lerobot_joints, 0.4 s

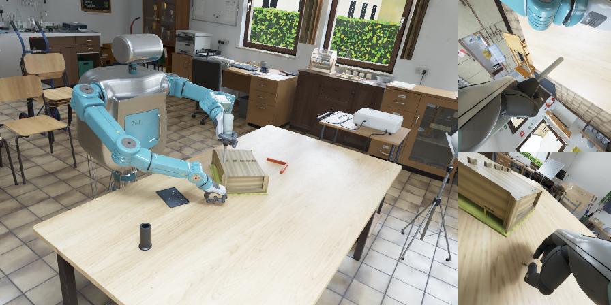R joints 71 8 -89 57 83 -36 1, 553 55 17, -18 16 -97, 68 73 0, 3, tips 17 34 106, 18 60 108, 6 43 74. L joints 89 21 -73 97 29 -64 -35, 660 39 351, 91 30 -29, -21 93 30, 0, tips 37 -65 102, 20 -34 73, 5 -34 72. Torso joints 289. Base. Camera 1308 -997 841, -51 76 -40, 80 59 10
{"right_j1.pos": 71.5, "right_j2.pos": 7.9, "right_j3.pos": -89.2, "right_j4.pos": 56.6, "right_j5.pos": 82.9, "right_j6.pos": -35.9, "right_j7.pos": 0.8, "right_grip.pos": 3, "right_thumb_x.pos": 17.3, "right_thumb_y.pos": 34.0, "right_thumb_z.pos": 106.4, "right_index_x.pos": 18.3, "right_index_y.pos": 60.1, "right_index_z.pos": 107.5, "right_middle_x.pos": 6.4, "right_middle_y.pos": 43.4, "right_middle_z.pos": 74.4, "left_j1.pos": 88.8, "left_j2.pos": 21.3, "left_j3.pos": -73.3, "left_j4.pos": 96.5, "left_j5.pos": 28.7, "left_j6.pos": -64.0, "left_j7.pos": -35.5, "left_grip.pos": 0, "left_thumb_x.pos": 37.0, "left_thumb_y.pos": -65.2, "left_thumb_z.pos": 101.7, "left_index_x.pos": 19.7, "left_index_y.pos": -34.0, "left_index_z.pos": 72.9, "left_middle_x.pos": 5.5, "left_middle_y.pos": -33.9, "left_middle_z.pos": 71.8, "t1.pos": 288.6, "forward.pos": 0.0, "left.pos": 0.0, "turn_left.pos": 0.0}

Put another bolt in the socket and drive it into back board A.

{"right_j1.pos": 71.3, "right_j2.pos": 7.8, "right_j3.pos": -89.3, "right_j4.pos": 56.7, "right_j5.pos": 82.5, "right_j6.pos": -35.7, "right_j7.pos": 1.2, "right_grip.pos": 3, "right_thumb_x.pos": 17.3, "right_thumb_y.pos": 34.5, "right_thumb_z.pos": 106.4, "right_index_x.pos": 18.3, "right_index_y.pos": 59.3, "right_index_z.pos": 107.5, "right_middle_x.pos": 6.3, "right_middle_y.pos": 43.6, "right_middle_z.pos": 73.7, "left_j1.pos": 88.9, "left_j2.pos": 21.3, "left_j3.pos": -73.1, "left_j4.pos": 96.5, "left_j5.pos": 29.2, "left_j6.pos": -64.2, "left_j7.pos": -35.6, "left_grip.pos": 0, "left_thumb_x.pos": 33.9, "left_thumb_y.pos": -69.2, "left_thumb_z.pos": 98.7, "left_index_x.pos": 20.7, "left_index_y.pos": -43.0, "left_index_z.pos": 53.9, "left_middle_x.pos": 6.5, "left_middle_y.pos": -42.9, "left_middle_z.pos": 53.8, "t1.pos": 288.7, "forward.pos": 0.0, "left.pos": -0.2, "turn_left.pos": 0.0}
